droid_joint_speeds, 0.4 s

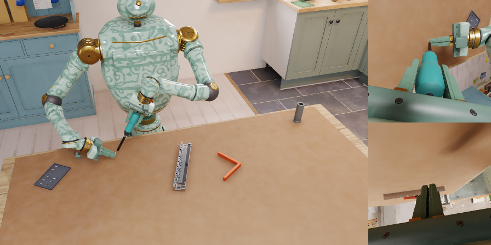R joints 7 46 -19 100 120 -83 122, 365 -215 63, 0 79 -61, -100 0 0, 2. L joints 66 10 -68 110 97 -101 99, 368 -102 235, 0 -50 -87, -35 -81 47, 37. Torso joints 343. Base. Camera 1577 -175 1108, -78 20 -60, 26 97 -1

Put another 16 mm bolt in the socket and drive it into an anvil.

[0.00, 0.00, 0.00, 0.00, 0.00, 0.00, 0.00, 0.97, -0.07, -0.05, -0.04, -0.05, -0.11, 0.05, -0.03, 0.75, 0.000, 0.000, 0.000, 0.000]
